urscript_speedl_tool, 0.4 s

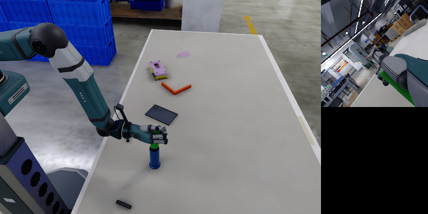R 25 593 562, 91 0 42, 42 0 -91, 0, tips 65 95 80, 22 57 86, 5 57 89. Base. Camera 1551, 0 66 75, 100 0 0

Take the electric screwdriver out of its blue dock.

speedl(in_tool([-0.001, 0.012, 0.015, 0.00, 0.00, 0.00]), a=5)
rq_move(255)
set_thumb([0.000, 0.000, 0.000])
set_index([0.000, -0.006, -0.009])
set_middle([0.000, -0.006, -0.016])
set_base([0.000, 0.000, 0.000])
